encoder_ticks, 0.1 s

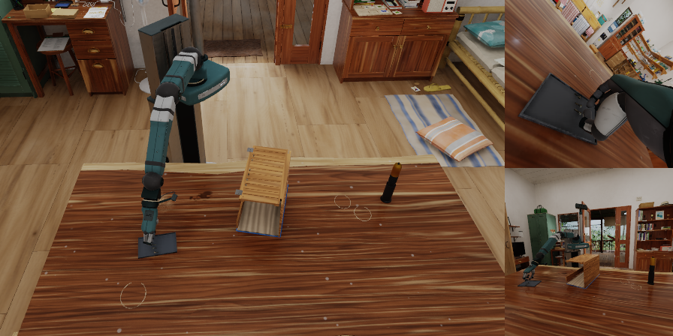R joints 60 80 50 4 -7, 461 -670 26, 2 -18 -98, 58 -80 16, 0, tips 17 36 106, 19 58 108, 7 43 75. Torso joints 666. Base. Camera 1321 -1146 1282, -44 57 -69, 79 62 1
2730,2954,2622,2088,1967,0,17,36,106,19,58,108,7,43,75,666,0,0,2048

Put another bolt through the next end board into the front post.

2724,2974,2599,2096,1956,0,18,36,106,19,58,108,7,43,75,666,0,0,2048
